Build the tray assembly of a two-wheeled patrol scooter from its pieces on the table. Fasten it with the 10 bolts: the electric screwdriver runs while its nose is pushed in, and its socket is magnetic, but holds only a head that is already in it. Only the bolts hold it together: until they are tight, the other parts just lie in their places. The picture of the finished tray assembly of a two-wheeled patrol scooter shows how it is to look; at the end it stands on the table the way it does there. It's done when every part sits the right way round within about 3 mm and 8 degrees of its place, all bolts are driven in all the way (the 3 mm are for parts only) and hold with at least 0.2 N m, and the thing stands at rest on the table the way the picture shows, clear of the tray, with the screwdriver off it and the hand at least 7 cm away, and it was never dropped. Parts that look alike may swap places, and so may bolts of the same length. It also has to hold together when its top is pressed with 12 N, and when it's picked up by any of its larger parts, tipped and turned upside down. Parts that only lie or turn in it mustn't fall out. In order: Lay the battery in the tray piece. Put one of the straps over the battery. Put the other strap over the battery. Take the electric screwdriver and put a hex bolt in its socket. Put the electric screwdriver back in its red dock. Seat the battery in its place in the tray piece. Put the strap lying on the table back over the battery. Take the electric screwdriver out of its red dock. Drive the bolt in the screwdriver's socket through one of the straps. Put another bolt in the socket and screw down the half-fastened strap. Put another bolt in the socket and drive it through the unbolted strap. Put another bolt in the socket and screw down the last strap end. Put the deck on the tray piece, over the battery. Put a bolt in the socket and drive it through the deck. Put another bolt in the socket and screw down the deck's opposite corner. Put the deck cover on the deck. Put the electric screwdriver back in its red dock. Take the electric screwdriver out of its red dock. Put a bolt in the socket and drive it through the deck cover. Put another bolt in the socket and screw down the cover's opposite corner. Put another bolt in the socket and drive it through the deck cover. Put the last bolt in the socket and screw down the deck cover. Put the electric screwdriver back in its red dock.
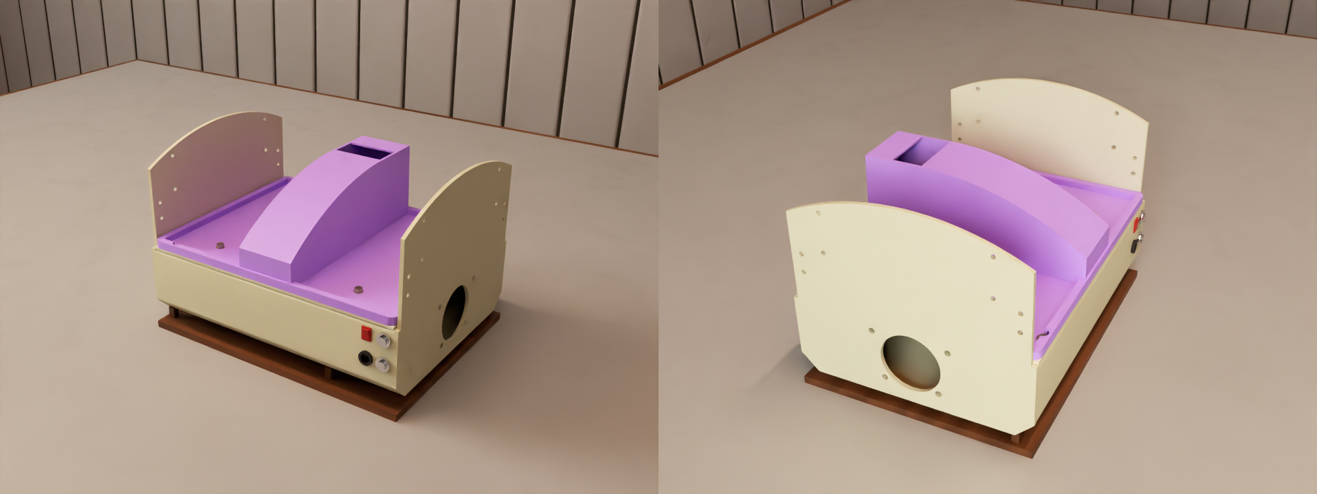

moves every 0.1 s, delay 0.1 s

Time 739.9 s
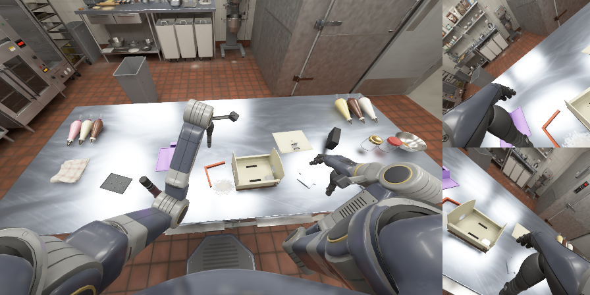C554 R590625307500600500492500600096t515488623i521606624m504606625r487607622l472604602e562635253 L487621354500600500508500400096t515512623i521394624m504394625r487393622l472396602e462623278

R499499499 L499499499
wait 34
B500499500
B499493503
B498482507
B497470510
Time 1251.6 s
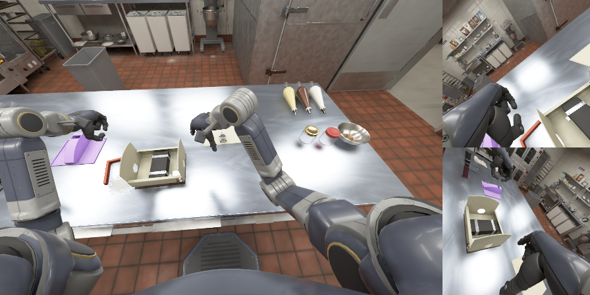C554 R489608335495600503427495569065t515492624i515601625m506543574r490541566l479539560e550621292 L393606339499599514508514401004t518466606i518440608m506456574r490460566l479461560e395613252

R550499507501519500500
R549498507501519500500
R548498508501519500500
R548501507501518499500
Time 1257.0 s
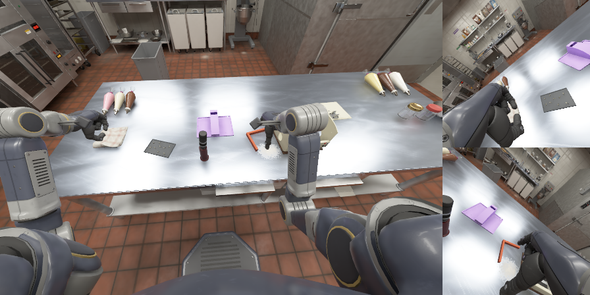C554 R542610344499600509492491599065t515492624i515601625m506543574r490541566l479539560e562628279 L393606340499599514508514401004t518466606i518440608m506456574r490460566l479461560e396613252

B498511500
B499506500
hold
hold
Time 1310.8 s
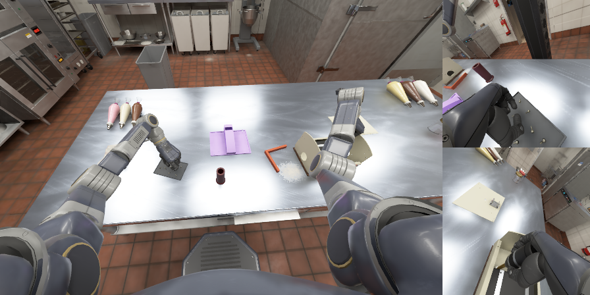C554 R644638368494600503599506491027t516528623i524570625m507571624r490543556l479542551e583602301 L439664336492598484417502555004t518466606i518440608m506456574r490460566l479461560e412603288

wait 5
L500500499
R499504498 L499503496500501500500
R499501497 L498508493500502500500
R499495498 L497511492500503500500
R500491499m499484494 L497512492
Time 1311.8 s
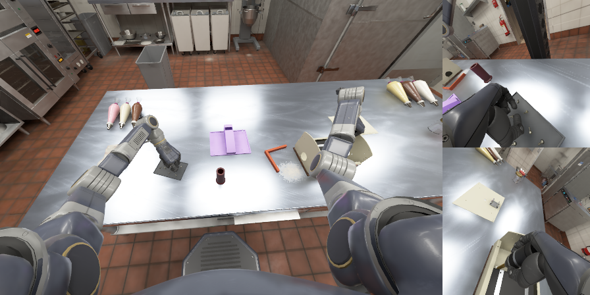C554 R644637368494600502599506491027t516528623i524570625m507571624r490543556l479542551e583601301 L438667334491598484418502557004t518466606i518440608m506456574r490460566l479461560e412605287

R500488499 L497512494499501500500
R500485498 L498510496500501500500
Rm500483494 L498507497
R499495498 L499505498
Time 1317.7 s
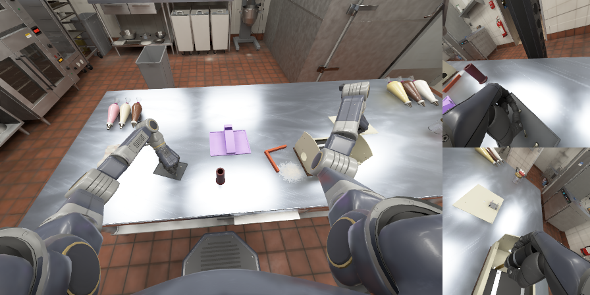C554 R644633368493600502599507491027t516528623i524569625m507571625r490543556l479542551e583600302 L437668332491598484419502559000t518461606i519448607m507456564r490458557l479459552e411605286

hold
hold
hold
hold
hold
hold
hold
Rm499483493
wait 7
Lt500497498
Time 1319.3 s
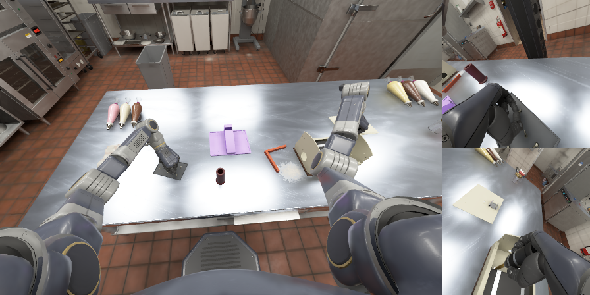C554 R644633368493600502599507491027t516528623i524569625m507571625r490543556l479542551e583600302 L437668332491598484419502559000t518461606i519448607m507456564r490458557l479459552e411605286

hold
hold
hold
R498492499 L501497501498496501500
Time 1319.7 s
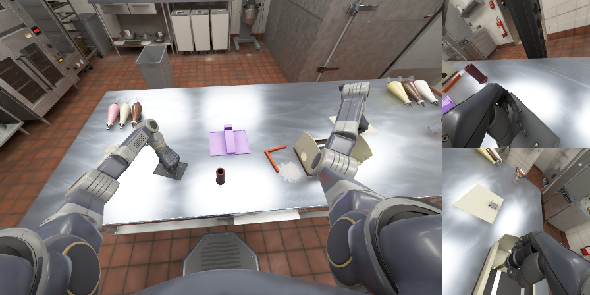C554 R644633368493600502599507491027t516528623i524569625m507571625r490543556l479542551e583600302 L437668332491598484419502559000t518461606i519448607m507456564r490458557l479459552e411605286

R496482499 L504494505494489503500
R493469499500499500500t502530488 L507490509490481506500
R490458498 L509486512486474507500
R488450498500499500500 L510483513483470506500
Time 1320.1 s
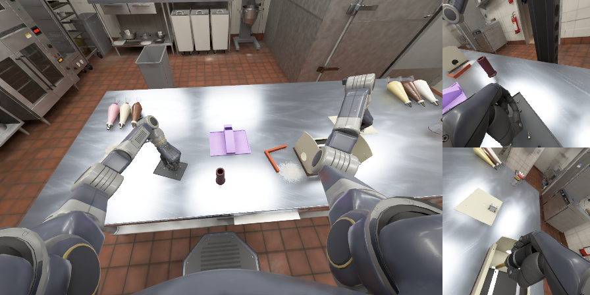C554 R641621368494600502599507492027t516528623i524569625m507571625r490543556l479542551e583597304 L440664336490594466406502534000t518461606i519448607m507456564r490458557l479459552e415602291

R488448499 L509482513482469504500
R489450500500499500500 L509482513482470502500
R490452501 L509483512482470500500
R489454501500499500500 L510484510482469498500
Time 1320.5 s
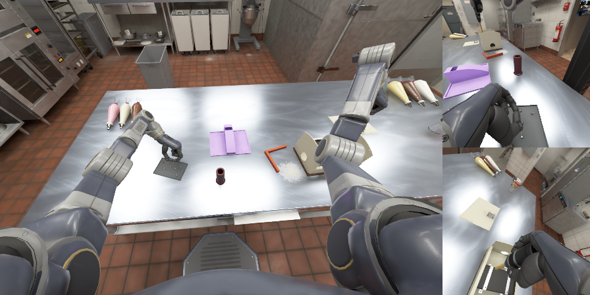C554 R637600368494600502600506493027t516528623i524569625m507571625r490543556l479542551e584587308 L445656341510580440401502486000t518461606i519448607m507456564r490458557l479459552e422595299

R485455500500498500500 L511485510482469496500
R476460500500497499500 L511486511482469493500
R466468502500496499500 L512487511483470490500
R459479503500496500500 L514489511484470488500
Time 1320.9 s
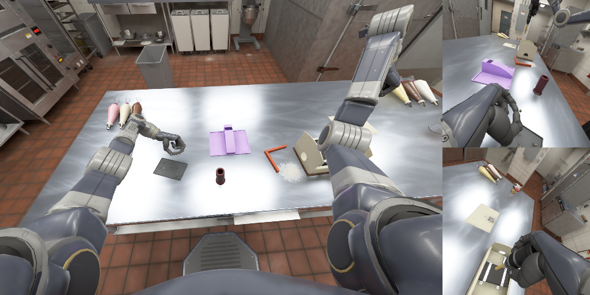C554 R627583369495600502600506498027t516528623i524569625m507571625r490543556l479542551e581580313 L452649347548558434419501442000t518461606i519448607m507456564r490458557l479459552e420598296

R454489503501495500500 L518490510485470487500e484538463
R452496503501495499500e464510509 L521489509487469485500
R452499504500495499500m499483493e452508510 L524488510489469482500
R452499505500495500500e451504508 L526489511491469481500
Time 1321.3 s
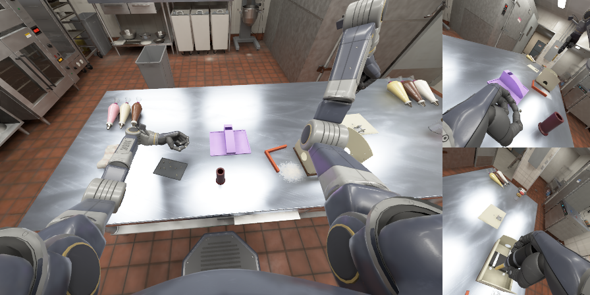C554 R606580371495600503600505505027t516528623i524569625m507571625r490543556l479542551e566583316 L463643354585530456454501411000t518461606i519448607m507456564r490458557l479459552e417616278

R452498505500495500500e454502505 L528491512493470480500
R453498504500495500500e458500502 L530491512496470479500
R454498504501495499500e462499499 L531492512499469479500
R455498504501495499500e464499497 L529491511500470480500
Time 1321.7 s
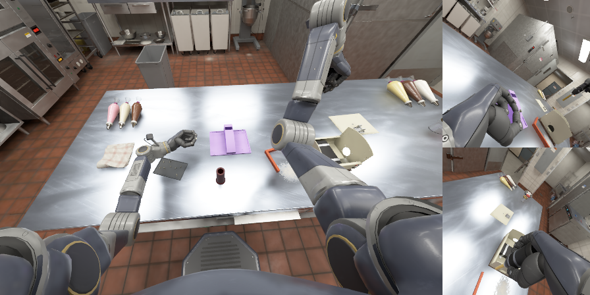C554 R585580374496600503599504513027t516528623i524569625m507571625r490543556l479542551e547584317 L476638362600498499499501400000t518461606i519449607m507456564r490458557l479459552e431631259

R454498505500495500500 L527489509502474482500
R453497505500495500500e469495496 L520489506502481488500
R453497504500495499500e467494494 L510489501500490495500
R453498503501495500500i498486496e463493491 L503490498
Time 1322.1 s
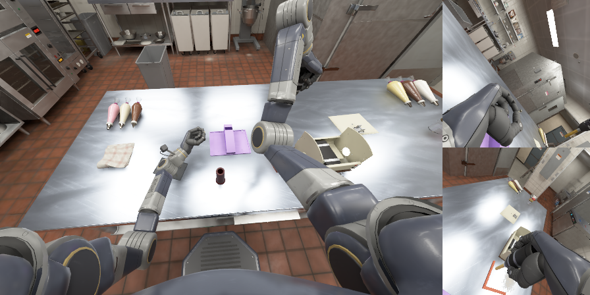C554 R564580376496600503598503521027t516528623i524569625m507571625r490543556l479542551e532583315 L483632366594479527527500404000t518461606i519449607m507456564r490458557l479459552e440635250

R453499502501495500500e459491488
R453500501500495499500e459489485
R454499502500495499500e462485484 L501499499
R454498503501495500500e466483483
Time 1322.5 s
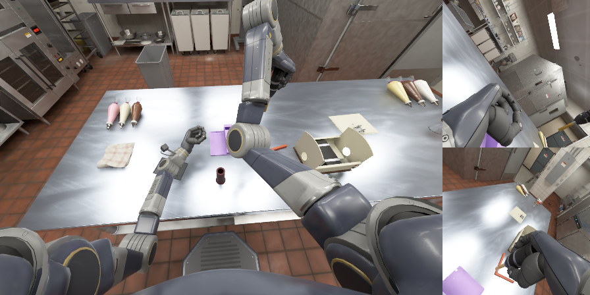C554 R543580378497600503596502528027t516528623i524569625m507571625r490543556l479542551e514578308 L484630366594479527528500404000t518461606i519449607m507456564r490458557l479459552e440635250

R453498503501495500500
R453499502501495499500
R454500502501495499500e486489491
R454499502501495500500t501530488
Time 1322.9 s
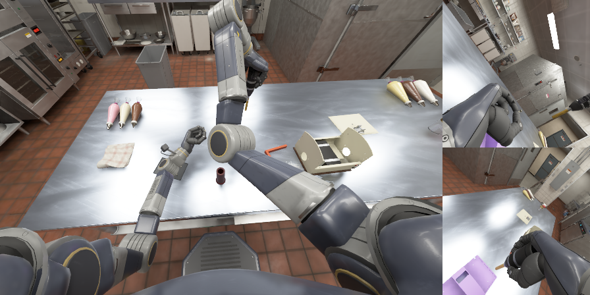C554 R522581380498600504593501536027t516528623i524569625m507571625r490543556l479542551e505573303 L484631366594479527527500404000t518461606i519449607m507456564r490458557l479459552e440635250

R454497502501495500500
R454498501500495500500
R455500501501495500500
R456505495501495500500t503530488
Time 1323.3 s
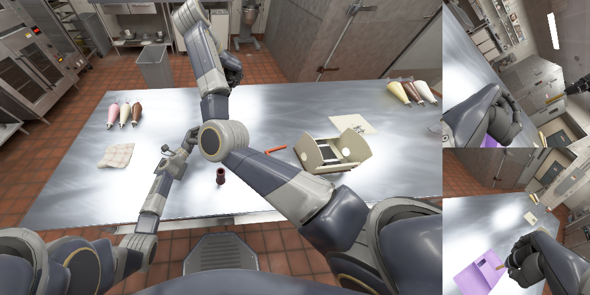C554 R501581381498600505590499543027t515528623i524569625m507571625r490543556l479542551e502566301 L484631366594479527527500404000t518461606i519449607m507456564r490458557l479459552e441635250

R459512485501495501500
R465519476501496501500
R474523469500497500500
R483522470500498500500e485528475
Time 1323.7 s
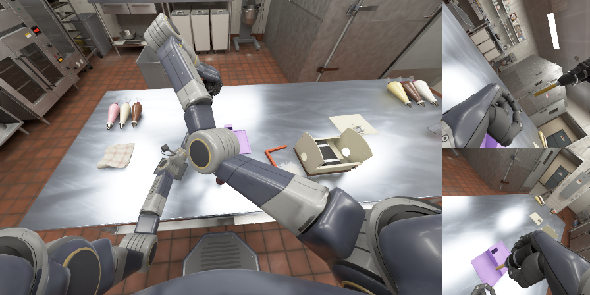C554 R485590372498600506588499548027t515528623i524569625m507571625r490543556l479542551e495573292 L484631366594479527527500404000t518461606i519449607m507456564r490458557l479459552e441635250

R490517476500498500500 Le499500502
R495510484
R500503493
Li500503499
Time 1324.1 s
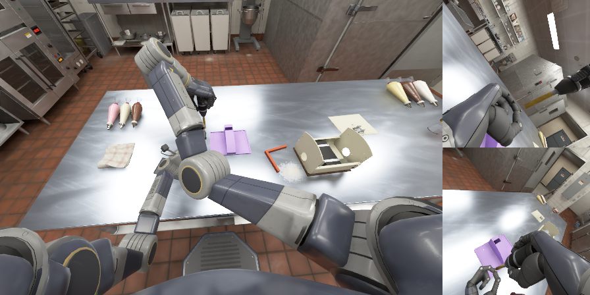C554 R481595365497600506587499550027t515528623i524569625m507571625r490543556l479542551e492580286 L484631366594479527527500404000t518461606i519449607m507456564r490458557l479459552e441635250

Lt500496498
hold
R501498498
hold
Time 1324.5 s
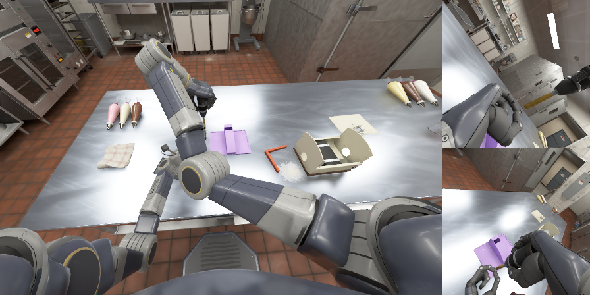C554 R481595365498600505587499550027t515528623i524569625m507571625r490543556l479542551e492579286 L484631366594479527527500404000t518461606i519449608m507456564r490458557l479459552e441635250

hold
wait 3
Rt504530488
hold
hold
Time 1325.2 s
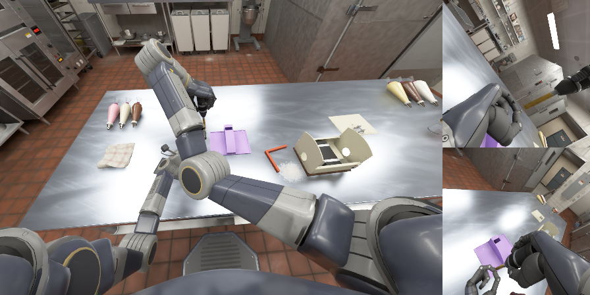C554 R481595365498600505587499550027t516528623i524569625m507571625r490543556l479542551e492580286 L484631366594479527527500404000t518461606i519449608m507456564r490458557l479459552e441635250

hold
hold
Rt502530488
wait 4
Lt501497498
hold
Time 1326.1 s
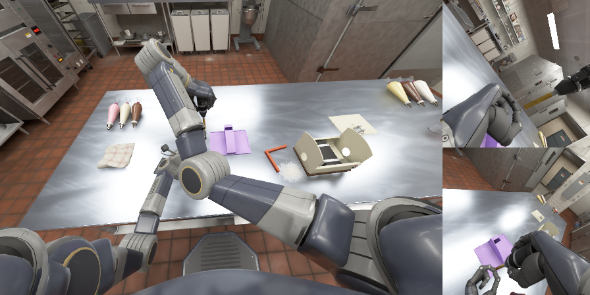C554 R481595365498600505587499550027t516528623i524569625m507571625r490543556l479542551e492579286 L484631366594479527527500404000t518461606i519449608m507456564r490458557l479459552e441635250

hold
Lt501496498
hold
hold
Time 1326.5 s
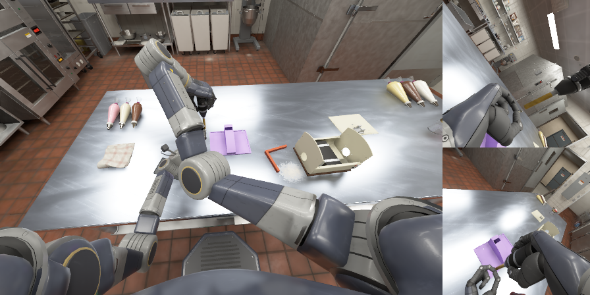C554 R481595365498600505587499550027t516528623i524569625m507571625r490543556l479542551e492579286 L484631366594479527527500404000t518461606i519449608m507456564r490458557l479459552e441635250

Lt500497499i501504498
hold
hold
hold
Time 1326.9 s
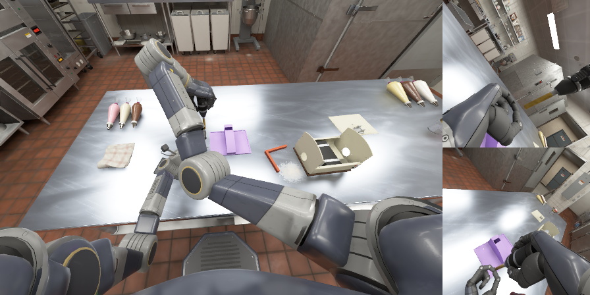C554 R481595365498600505587499550027t516528623i524569625m507571625r490543556l479542551e492579286 L484631366594479527527500404000t518460606i520449608m507456564r490458557l479459552e441635250

L501499499501500500500
L499498500502500500500
L498497501502500501500
L499497500502500501500
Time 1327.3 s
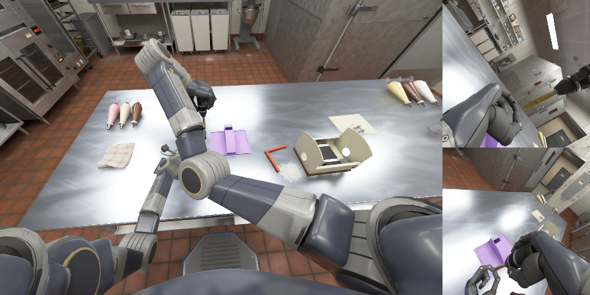C554 R481595365498600505587499550027t516528623i524569625m507571625r490543556l479542551e492579286 L483631366594479526527502404000t518460606i520449608m507456564r490458557l479459552e440635251

L500496500
L501495499
L501495498
L501495498
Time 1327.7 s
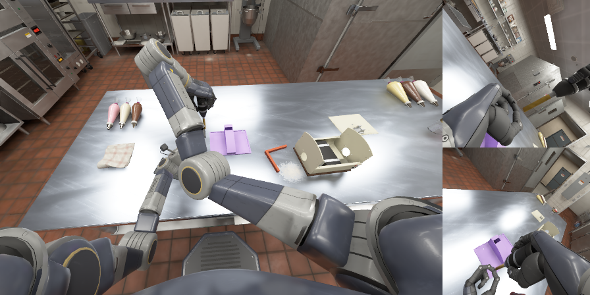C554 R481595365498600505587499550027t516528623i524569625m507571625r490543556l479542551e492579286 L483629367594479526527503404000t518460606i520449608m507456564r490458557l479459552e440635251

L502493499
L502494499
L501495499
L501496498
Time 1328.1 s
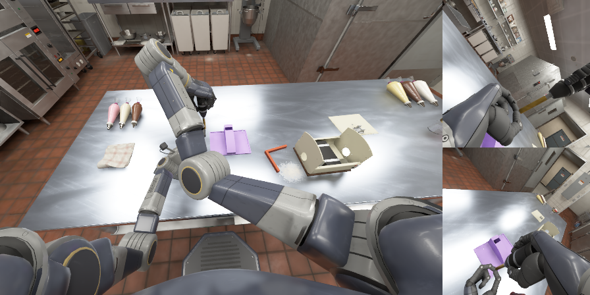C554 R481595365498600505587499550027t516528623i524569625m506571625r490543556l479542551e492579286 L483627367594479526528503404000t518460606i520449608m507456564r490458557l479459552e440635251

L502496498
hold
L502498499
R501501499 L501501500
